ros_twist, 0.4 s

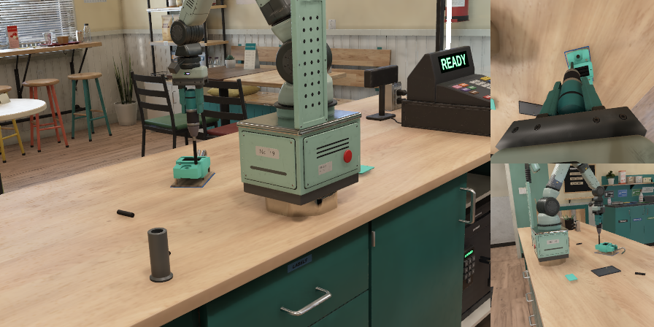R 380 28 231, 0 0 -100, 87 50 0, 36. Camera -1038 1251 552, 68 -69 -26, -72 -69 -5

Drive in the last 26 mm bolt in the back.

twist: {linear: {x: 0.003, y: -0.003, z: -0.003}, angular: {x: 0.00, y: 0.00, z: 0.00}}
gripper: {position: 0.000}
